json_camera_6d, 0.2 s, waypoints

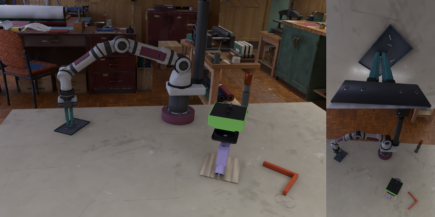R -441 73 1435, -3 91 40, 97 -7 24, 6. Camera 674, 3 -91 -40
{"arm": {"position": [-0.441, 0.073, 1.435], "rotation": [-0.250, -0.399, 0.882, 0.968, -0.073, 0.242], "gripper": 0.006}}

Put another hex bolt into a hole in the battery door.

{"arm": {"position": [-0.440, 0.068, 1.430], "rotation": [-0.251, -0.399, 0.882, 0.968, -0.073, 0.242], "gripper": 0.000}}
